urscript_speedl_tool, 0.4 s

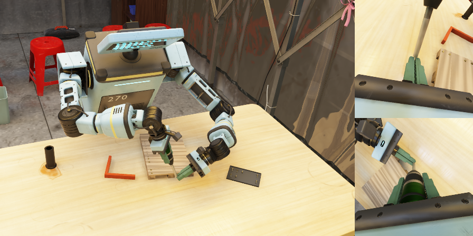R 46 961 1220, 34 93 15, -22 24 -95, 38. L 102 1086 1246, -78 51 -36, -42 0 91, 1. Base. Camera 1150, 5 54 84, 100 -9 0

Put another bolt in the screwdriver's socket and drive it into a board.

speedl(in_tool([-0.001, -0.001, 0.000, 0.01, 0.00, -0.56]), a=5) # right
rq_move(254) # right
speedl(in_tool([0.000, 0.000, 0.000, 0.00, 0.00, 0.00]), a=5) # left
rq_move(254) # left
set_base([0.000, 0.000, 0.000])
